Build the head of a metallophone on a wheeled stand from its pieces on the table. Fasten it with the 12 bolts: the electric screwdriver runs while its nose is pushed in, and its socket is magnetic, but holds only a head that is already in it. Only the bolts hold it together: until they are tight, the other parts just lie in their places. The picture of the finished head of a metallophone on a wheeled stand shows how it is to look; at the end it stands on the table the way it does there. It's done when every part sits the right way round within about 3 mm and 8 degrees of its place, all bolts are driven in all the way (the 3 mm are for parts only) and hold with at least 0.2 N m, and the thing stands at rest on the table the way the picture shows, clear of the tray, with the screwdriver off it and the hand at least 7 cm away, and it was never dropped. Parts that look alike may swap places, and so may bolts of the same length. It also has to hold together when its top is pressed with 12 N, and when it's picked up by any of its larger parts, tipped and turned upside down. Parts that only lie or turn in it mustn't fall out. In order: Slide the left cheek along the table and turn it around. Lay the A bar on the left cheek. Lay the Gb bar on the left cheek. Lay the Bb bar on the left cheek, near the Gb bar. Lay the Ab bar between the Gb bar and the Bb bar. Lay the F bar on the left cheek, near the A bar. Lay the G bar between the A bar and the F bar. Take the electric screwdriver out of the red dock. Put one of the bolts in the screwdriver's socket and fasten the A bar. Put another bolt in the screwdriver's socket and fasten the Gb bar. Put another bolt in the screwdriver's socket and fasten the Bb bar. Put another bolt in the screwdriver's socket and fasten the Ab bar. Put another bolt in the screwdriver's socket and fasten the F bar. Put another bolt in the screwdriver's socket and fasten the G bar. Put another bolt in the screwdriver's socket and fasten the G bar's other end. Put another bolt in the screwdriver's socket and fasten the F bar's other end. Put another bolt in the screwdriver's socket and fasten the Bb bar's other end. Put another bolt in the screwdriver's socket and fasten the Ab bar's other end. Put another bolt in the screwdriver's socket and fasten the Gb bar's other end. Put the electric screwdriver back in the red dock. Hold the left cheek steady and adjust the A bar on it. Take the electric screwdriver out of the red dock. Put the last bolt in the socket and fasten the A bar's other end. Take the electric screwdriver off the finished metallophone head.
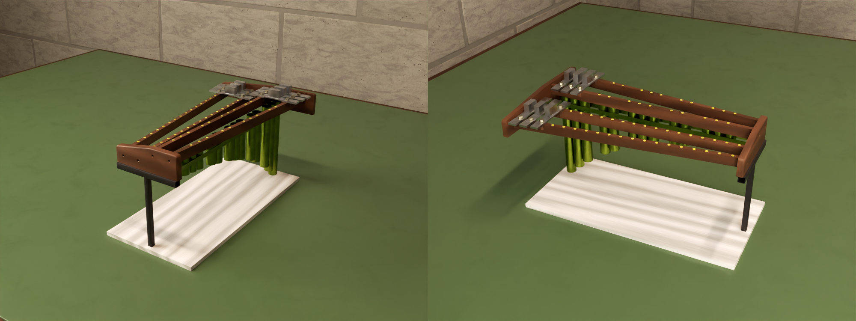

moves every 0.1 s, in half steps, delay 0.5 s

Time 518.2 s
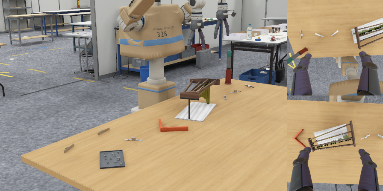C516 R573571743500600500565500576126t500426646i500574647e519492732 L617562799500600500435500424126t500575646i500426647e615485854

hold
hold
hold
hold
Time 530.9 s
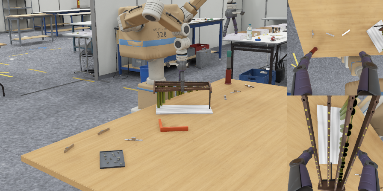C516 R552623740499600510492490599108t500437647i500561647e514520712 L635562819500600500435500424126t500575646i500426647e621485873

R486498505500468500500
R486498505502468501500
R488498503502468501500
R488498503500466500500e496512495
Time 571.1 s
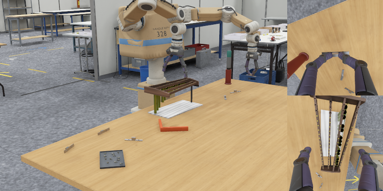C516 R543604741492600506424490564126t500426646i500574647e507507713 L681634856500600500555500417012t500515645i500486646e642537885

B495446502
B494439502
B494436501
B493431501
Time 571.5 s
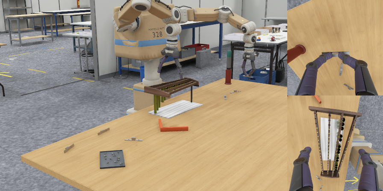C516 R534604732492600506424490564126t500426646i500574647e497507703 L671634846500600500556500417012t500515645i500486646e633537876

B493430502
B493428502
B493428502
B493427502
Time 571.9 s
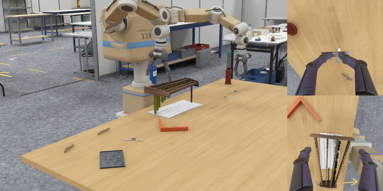C516 R516604714492600506423490564126t500426646i500574647e480507686 L653634830500600500556500417012t500515645i500486646e614537860

B494430502
B494434501
B494437501
B494443502
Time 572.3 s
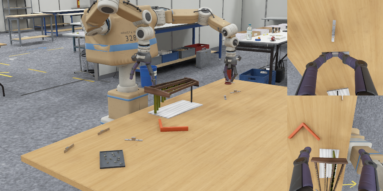C516 R492604691492600506423490563126t500426646i500574647e459507665 L628634807500600500557500418012t500515645i500486646e592537839

B495448502
B496456501
B496462501
B497471501
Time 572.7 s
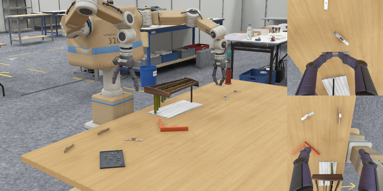C516 R475604673492600506423490563126t500426646i500574647e440507645 L611634790501600500557500418012t500515645i500486646e572537820

B498479500
B499489500
hold
hold
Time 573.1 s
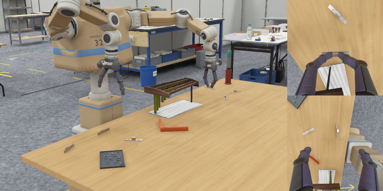C516 R462604659492600506422490562126t500426646i500574647e427507631 L596634777501600500557500418012t500515645i500486646e558537807

hold
hold
hold
hold
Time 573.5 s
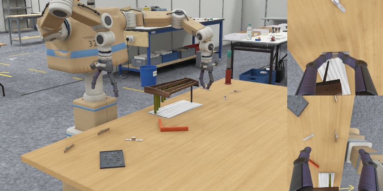C516 R457604655492600506422490562126t500426646i500574647e423507627 L592634773501600500557500418012t500515645i500486646e554537803

hold
hold
hold
hold
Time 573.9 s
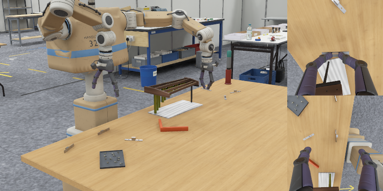C516 R458604656492600506422490562126t500426646i500574647e423507627 L593634773500600500557500418012t500515645i500486646e554537803

hold
hold
hold
hold
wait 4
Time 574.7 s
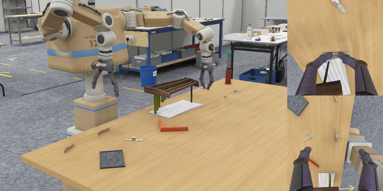C516 R458604656492600506422490562126t500426646i500574647e423507627 L593634773500600500557500418012t500515645i500486646e554537803

hold
R494498495 L497488500
R483498482 L497462500
R472496471 L497434500500498500500
R464496462 L496410499500496500500
R462498458 L492400494500494500500
R467498461 L476404482
R475498473 L457424467502496501500e493454492
R485500486 L439450448502494501500
L425474434502494501500e497470475
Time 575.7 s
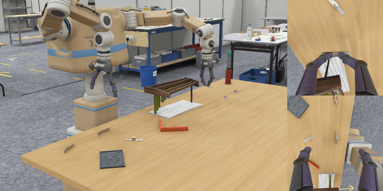C516 R455604652492600506422490562126t500426646i500574647e416507624 L593625774501600500558499419012t500515645i500486646e554531806

R498498499 L421490426502494501500
L421496426500494503500e501484456
L422498427499494502500
L424498428
